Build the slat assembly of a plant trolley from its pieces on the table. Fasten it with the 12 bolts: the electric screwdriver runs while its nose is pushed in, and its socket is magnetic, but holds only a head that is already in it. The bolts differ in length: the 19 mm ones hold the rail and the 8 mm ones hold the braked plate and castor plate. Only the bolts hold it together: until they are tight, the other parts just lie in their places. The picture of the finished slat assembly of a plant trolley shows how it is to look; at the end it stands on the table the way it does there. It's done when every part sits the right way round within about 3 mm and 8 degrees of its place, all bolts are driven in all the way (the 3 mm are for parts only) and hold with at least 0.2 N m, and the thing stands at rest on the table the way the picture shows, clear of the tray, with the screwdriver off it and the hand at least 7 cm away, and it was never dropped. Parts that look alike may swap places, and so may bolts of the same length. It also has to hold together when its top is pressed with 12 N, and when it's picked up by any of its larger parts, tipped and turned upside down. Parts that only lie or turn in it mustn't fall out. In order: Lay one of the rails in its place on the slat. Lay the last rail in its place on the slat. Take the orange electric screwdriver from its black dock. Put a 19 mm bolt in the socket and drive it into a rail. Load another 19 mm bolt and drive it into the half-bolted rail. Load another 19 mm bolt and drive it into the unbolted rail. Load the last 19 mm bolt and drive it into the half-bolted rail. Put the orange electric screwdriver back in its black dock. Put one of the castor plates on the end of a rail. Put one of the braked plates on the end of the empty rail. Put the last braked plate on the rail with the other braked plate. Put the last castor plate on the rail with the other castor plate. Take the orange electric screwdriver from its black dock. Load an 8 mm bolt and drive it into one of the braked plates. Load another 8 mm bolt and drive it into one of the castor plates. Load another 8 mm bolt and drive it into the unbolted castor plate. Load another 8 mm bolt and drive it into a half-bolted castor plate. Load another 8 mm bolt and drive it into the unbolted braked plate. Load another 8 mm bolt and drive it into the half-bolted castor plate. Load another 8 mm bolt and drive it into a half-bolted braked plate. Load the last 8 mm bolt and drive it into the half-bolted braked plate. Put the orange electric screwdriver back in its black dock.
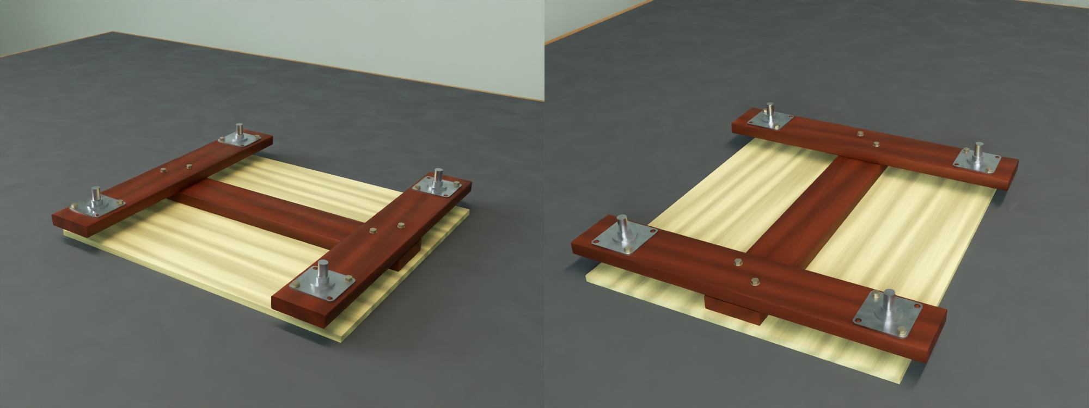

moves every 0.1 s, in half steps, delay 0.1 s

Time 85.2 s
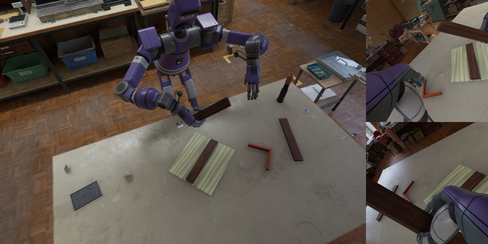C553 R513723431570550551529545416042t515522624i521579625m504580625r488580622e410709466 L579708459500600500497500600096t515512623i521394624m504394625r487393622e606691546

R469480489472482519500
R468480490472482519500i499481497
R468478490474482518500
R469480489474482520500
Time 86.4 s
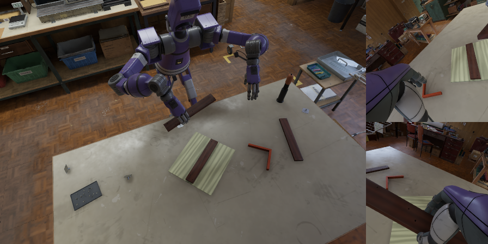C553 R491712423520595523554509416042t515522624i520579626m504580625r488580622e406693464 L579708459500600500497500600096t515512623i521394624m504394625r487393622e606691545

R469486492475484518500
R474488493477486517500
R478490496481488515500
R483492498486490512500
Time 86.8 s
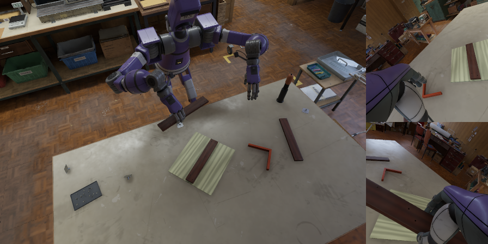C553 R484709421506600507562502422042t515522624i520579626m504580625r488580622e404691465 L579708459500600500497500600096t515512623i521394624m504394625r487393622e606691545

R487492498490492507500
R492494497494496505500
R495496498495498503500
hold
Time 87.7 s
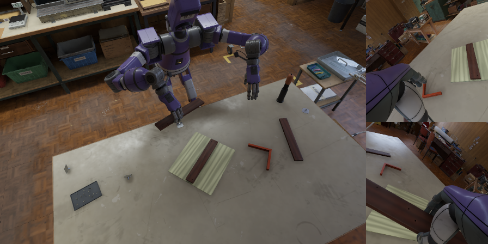C553 R481708420499600500566500425042t515522624i520579626m504580625r488580622e402689466 L579708459500600500497500600096t515512623i521394624m504394625r487393622e606691545

Rr500495499
Rt501529491 B501500501
B506496510
B516490527
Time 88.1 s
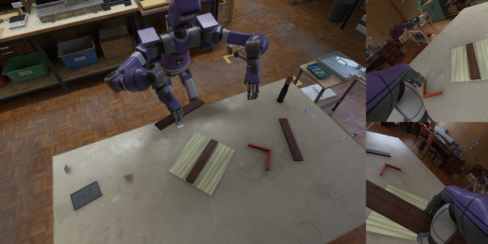C553 R482708420499600500566500425042t515522624i520579626m504579625r488580621e402689466 L579708459500600500496501600096t515512623i521394624m504394625r487393622e606691545

B527484545
B534480557
B537479562
Rt502529491 B535480558
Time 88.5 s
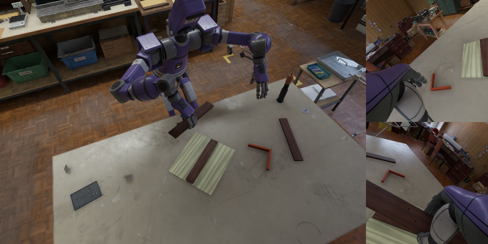C553 R497708410500600500574500433042t515522624i520578626m504579625r488580621e413689446 L589708460500600499485501599096t515512623i521394624m504394625r487393622e606691549

B529483548
B518489531
B507496513
hold
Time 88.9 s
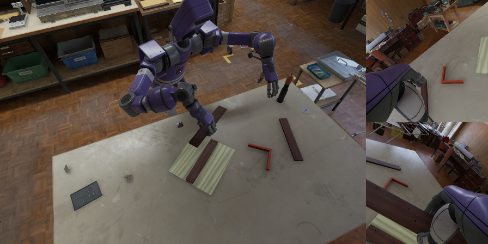C553 R518709399499600500583501445042t515522624i520578626m504579625r488580621e429689423 L603708462500600500471500596096t515512623i521394624m504394625r487393622e606691553

hold
hold
hold
R499500498
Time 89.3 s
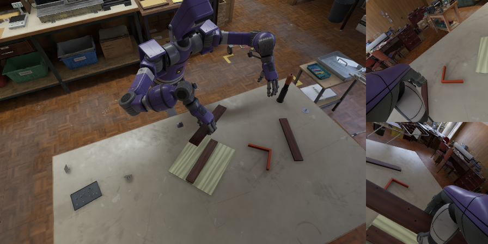C553 R518708400500600500583500445042t515522624i520578626m504579625r488580621e430689424 L602708463500600500471501596096t515512623i521394624m504394625r487393622e606691553

hold
hold
hold
hold
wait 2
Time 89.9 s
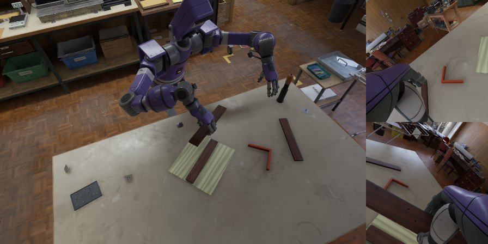C553 R518708400500600500583500445042t515522624i520578626m504579625r488580621e430689423 L602708462500600500471500596096t515512623i521394624m504394625r487393622e606691553

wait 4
Rr500496500
R501502502500498500500
R502504504500494500500
R505510506500488500500
R511516508502480499500
R516522514503472501500
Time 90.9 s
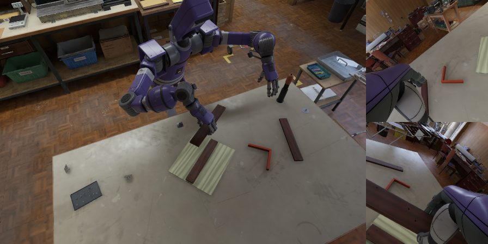C553 R518709400499600499585500447042t515522624i520579626m504579625r487580622e429690424 L602708463500600500471500596096t515512623i521394624m504394625r487393622e606691553

R520526517503466501500
R521530518502464499500
R522534520502462499500
R521532518502462499500
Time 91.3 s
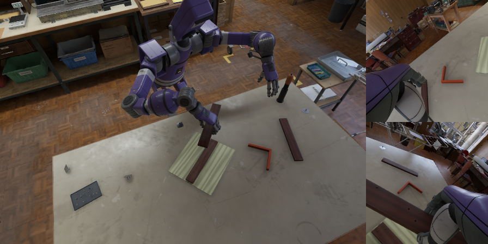C553 R522714403499600501594501467042t515522624i520579626m504579625r487580622e432693423 L602708463500600500471500596096t515512623i521394624m504394625r487393622e606691553

R521532518503462501500
R521532518503462501500
R524532519503462501500
R523530517502462499500
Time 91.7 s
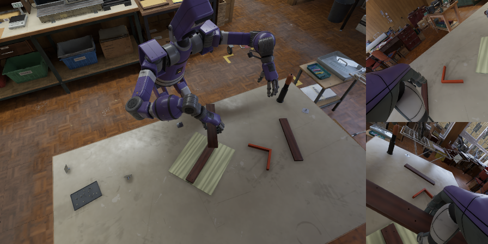C553 R527722408498600502600502499042t515522624i520579626m504579625r487580622e436697423 L602708463500600500471500596096t515512623i521394624m504394625r487393622e606691553

R523532517502462499500
R523532517503462501500
R524534519501462502500e539510497
R521532518500462500500
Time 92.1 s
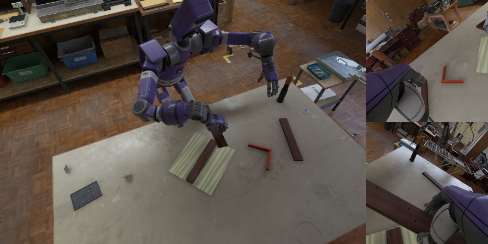C553 R532729412497600503596502527042t515522624i520579626m504579625r487580622e444701422 L602708463500600500471500596096t515512623i521394624m504394625r487393622e606691553

R521532518502462499500
R521532518503462501500
R521532518503462501500m500493499
R521532518501462502500
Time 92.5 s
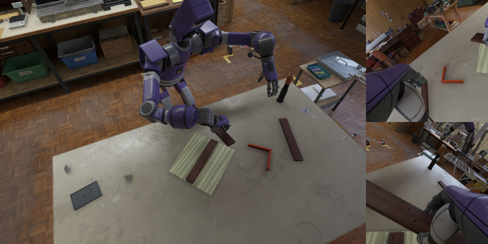C553 R536736416496600503585501553042t515522624i520579626m504579625r487580622e452704423 L602708463500600500471500596096t515512623i521394624m504394625r487393622e606691553

R520532517501462502500
R519528515503466501500i501481496
R516524514502470499500
R514518513500476500500
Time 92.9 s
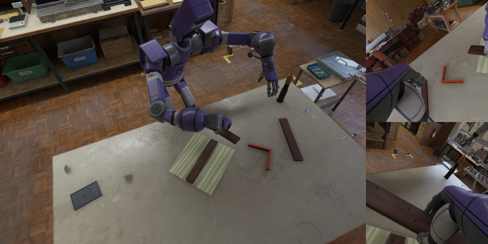C553 R541743419494600504567501575042t515522624i520579626m504580625r487580622e463706424 L602708463500600500471500596096t515512623i521394624m504394625r487393622e606691553

R510514511500482500500
R508510507501488502500
R505508506501490502500
R504504503
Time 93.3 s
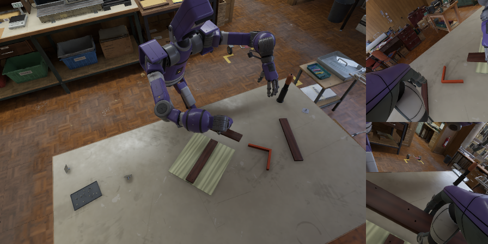C553 R543746422494600504555500583042t515522624i521578626m504579625r488580622e469707426 L602708463500600500471500596096t515512623i521394624m504394625r487393622e606691553

hold
hold
Ri499481497
hold
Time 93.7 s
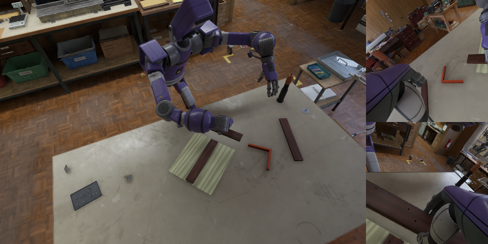C553 R543747422494600504553500585042t515522624i521578626m504579625r488580622e470707426 L602708463500600500471500596096t515512623i521394624m504394625r487393622e606691553

hold
hold
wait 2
Re496488497
R500500500500498500500e494472492
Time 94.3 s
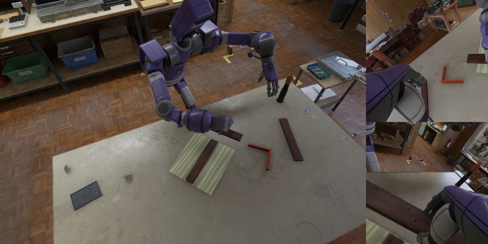C553 R543747422494600504553500585042t515522624i521579626m504580625r488580622e470707426 L602708463500600500471500596096t515512623i521394624m504394625r487393622e606691553

R500500500e493462490
R500500500500500500500e493462490
Re494460492
Re496460493
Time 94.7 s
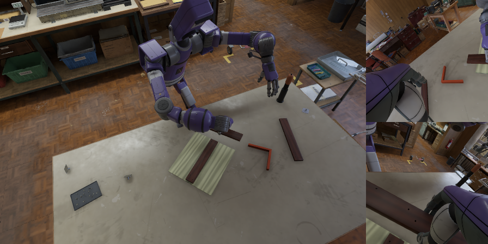C553 R543747422494600503552501585042t515522624i521578626m504580625r488580622e469700424 L602708463500600500471500596096t515512623i521394624m504394625r487393622e606691553

Re497460495
Re500460496
Re502466499
hold
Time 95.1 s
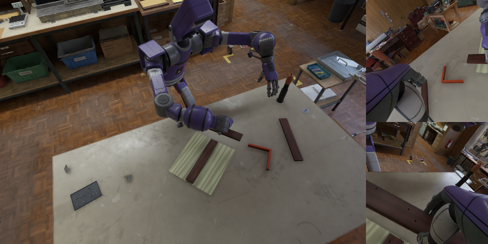C553 R543747422494600503553501585042t515522624i521578626m504580625r488580622e469692423 L602708463500600500471500596096t515512623i521394624m504394625r487393622e606691553

hold
hold
hold
hold
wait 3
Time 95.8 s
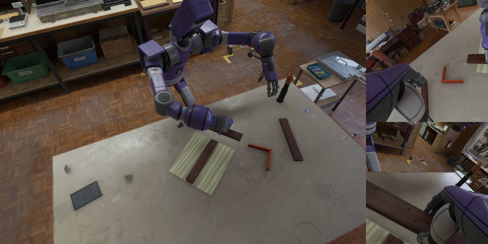C553 R543747422494600503552500585042t515522624i521578626m504580625r488580622e469690423 L602708463500600500471500596096t515512623i521394624m504394625r487393622e606691553

hold
Rt502529490
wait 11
Ri499480496
Rt503529491
hold
hold
Rt502529491
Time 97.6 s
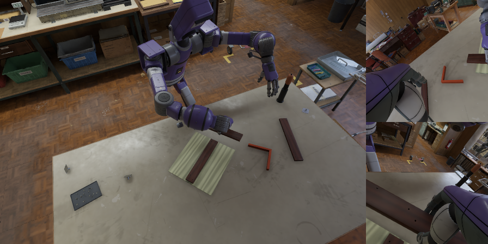C553 R543747422494600503552500585042t516522624i520579626m504579625r487580622e469690423 L602708463500600500471500596096t515512623i521394624m504394625r487393622e606691553

hold
hold
hold
hold
Rt501529490
hold
Rt501529491
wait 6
R499502498
R498510496
R495522491501502502500t500529490
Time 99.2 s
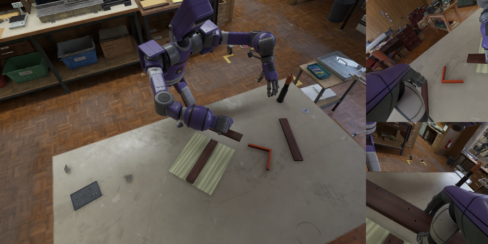C553 R543747422494600503552500585042t515522624i520579626m504579625r487579622e469690423 L602708463500600500471500596096t515512623i521394624m504394625r487393622e606691553

R491536482504502503500
R487548475505502504500i501481496
R485556472505502506500t501529491
R488558473
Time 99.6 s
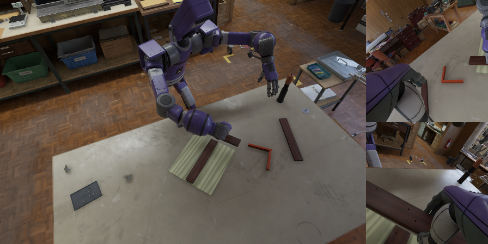C553 R541756418491599506554499584042t514522624i521578626m504579625r487580622e471694424 L602708463500600500471500596096t515512623i521394624m504394625r487393622e606691553

R492550480502500504500
R495542487502500504500
R496536493
R500530496t502529490
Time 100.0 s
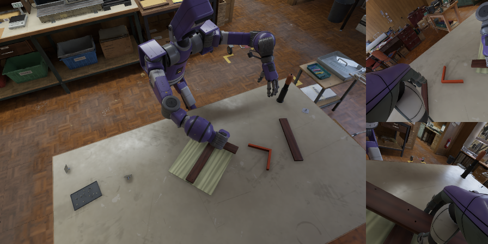C553 R539766414489599509554499584042t514522624i521578626m504579625r488580622e476701426 L602708463500600500471500596096t515512623i521394624m504394625r487393622e606691553

R499522498e510506506
R502514499
R502510499i499482496
R501508502t503529491
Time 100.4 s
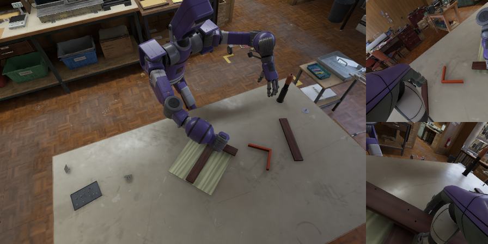C553 R539771414489599508554499584042t514522624i521578626m504579625r488580622e478703428 L602708463500600500471500596096t515512623i521394624m504394625r487393622e606691553

R501504502
R502502504
hold
R498500501
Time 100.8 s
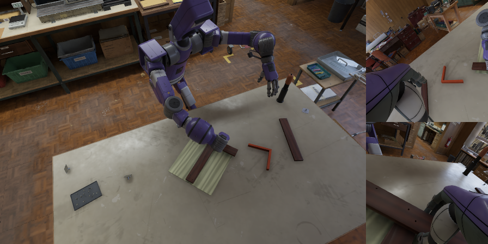C553 R540772414489599508554499584042t515522624i520578626m504579625r488580622e479704428 L602708463500600500471500596096t515512623i521394624m504394625r487393622e606691553

R496500497
hold
R501500497
hold
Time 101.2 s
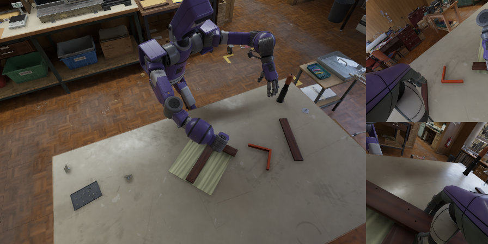C553 R539772414489599508554499584042t515522624i520578626m504579625r488580622e478704428 L602708463500600500471500596096t515512623i521394624m504394625r487393622e606691553

R504500498
hold
R503500501
R501500502
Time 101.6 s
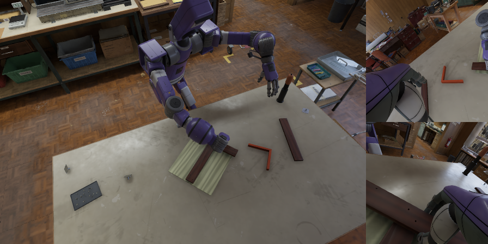C553 R540772413489599508554499584042t515522624i520578626m504579625r488580622e480704429 L602708463500600500471500596096t515512623i521394624m504394625r487393622e606691553

R499502503
R496502502
hold
Rt503529491
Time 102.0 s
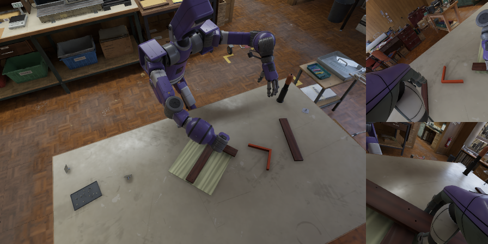C553 R540772414489599508554499584042t515522624i520578625m504579625r487580622e479704428 L602708463500600500471500596096t515512623i521394624m504394625r487393622e606691553

hold
R500500500
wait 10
R500502500t502519495i500488498m500495499r500497499
Rt500505499i500497500m500499500r500499500
Rt500499500i500501500m500501500r500501500
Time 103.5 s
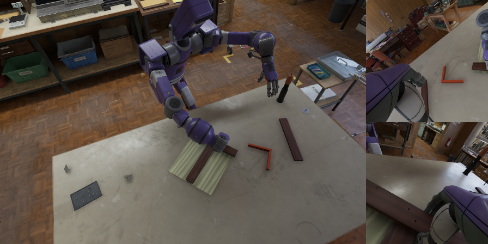C553 R539772414489599508554499584042t515522624i520579625m504579625r487580621e479704428 L602708463500600500471500596096t515512623i521394624m504394625r487393622e606691553

Rt500499500i500502500m500502500r500502500
Rt500499500i500502500m500502500r500503500
Rt500498500i500502500m500503500r500503500
Rt500491500i500506500m500507500r500507500
Rt500484500i500510500m500511500r500510500
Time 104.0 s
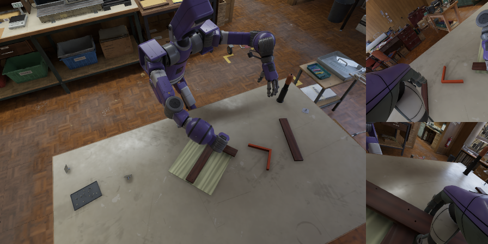C553 R539772414489599508554499584049t515518624i520581626m504583625r487583622e479704429 L602708463500600500471500596096t515512623i521394624m504394625r487393622e606691553

Rt500488500i500507500m500507500r500507500
Ri500502500m500502500r500502500
Rt500499500m500498500r500498500
hold
R500496500
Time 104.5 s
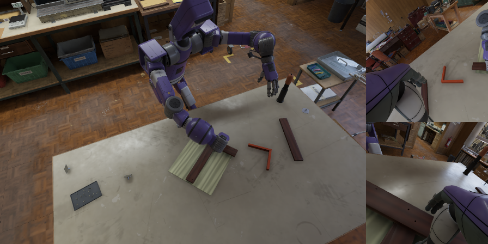C553 R539772414489599508554499584069t515505624i521589626m504590625r487590622e479704429 L602708463500600500471500596096t515512623i521394624m504394625r487393622e606691553

R500490500m500499500
R499478498
R498464496
R497448495
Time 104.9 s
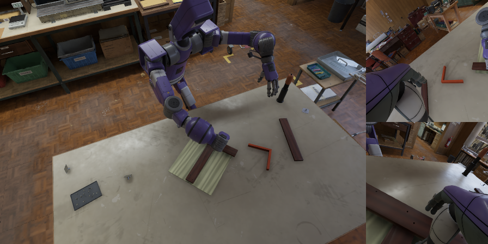C553 R539770414489599508554499584069t515505624i521588626m504589625r487589622e478703428 L602708463500600500471500596096t515512623i521394624m504394625r487393622e606691553

R495432491e483460484
R492430489
R491432487
R494442489
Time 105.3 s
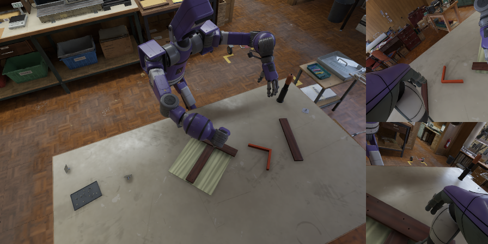C553 R538755411489599508554499584069t515505624i521588626m504589625r487589622e475696425 L602708463500600500471500596096t515512623i521394624m504394625r487393622e606691553

R494452489
R495464491
R495476496
R498486496
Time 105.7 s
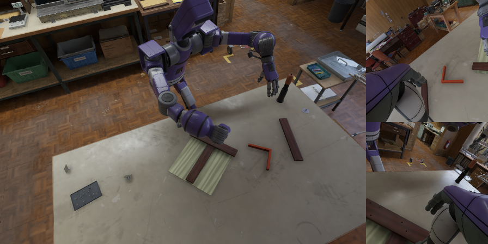C553 R537746409489599508554499584069t515505624i521588626m504589625r487589622e473691424 L602708463500600500471500596096t515512623i521394624m504394625r487393622e606691553

R499494498
hold
hold
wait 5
Re503490501
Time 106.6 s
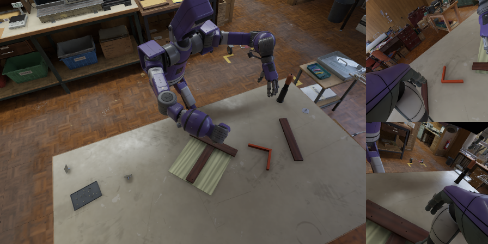C553 R537745409489599508554499584069t515505624i521588626m504589625r487589622e473690424 L602708463500600500471500596096t515512623i521394624m504394625r487393622e606691553

Re504478500
Re504474500
Re505474502
Re508472503
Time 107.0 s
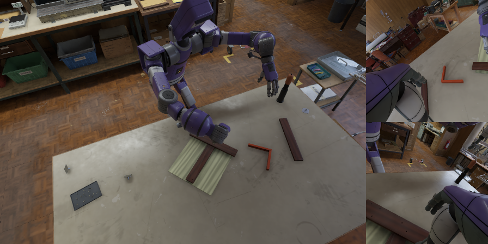C553 R537745409489599508554499584069t515505624i521588626m504588625r487589622e474687424 L602708463500600500471500596096t515512623i521394624m504394625r487393622e606691553

Re509472504
Re511476503
Re512476505
hold
